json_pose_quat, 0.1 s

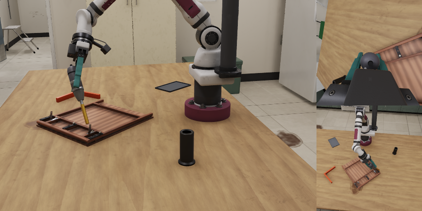R 464 127 934, 18 58 -79, 23 -81 -54, 36. Camera 360 1285 1254, -13 -94 -33, -99 14 -2
{"arm": {"position": [0.464, 0.127, 0.934], "rotation": [0.297, -0.944, -0.082, -0.122], "gripper": 0.036}}

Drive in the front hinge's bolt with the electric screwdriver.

{"arm": {"position": [0.495, 0.081, 0.945], "rotation": [0.226, -0.939, -0.197, -0.169], "gripper": 0.000}}
